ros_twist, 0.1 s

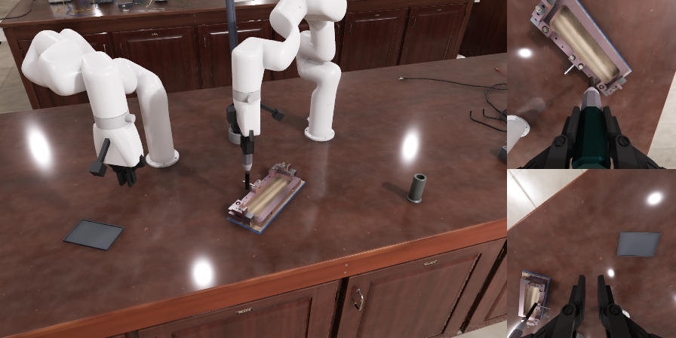R 530 -427 270, 0 0 -100, -50 -87 0, 16. L 420 -86 238, -1 0 -100, 100 -4 -1, 29. Camera 1365 -340 839, -78 23 -58, 28 96 0

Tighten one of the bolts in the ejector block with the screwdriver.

right_twist: {linear: {x: 0.000, y: 0.000, z: 0.000}, angular: {x: 0.00, y: 0.00, z: 0.00}}
right_gripper: {position: 0.016}
left_twist: {linear: {x: -0.101, y: 0.121, z: -0.003}, angular: {x: 0.00, y: 0.00, z: 0.00}}
left_gripper: {position: 0.000}
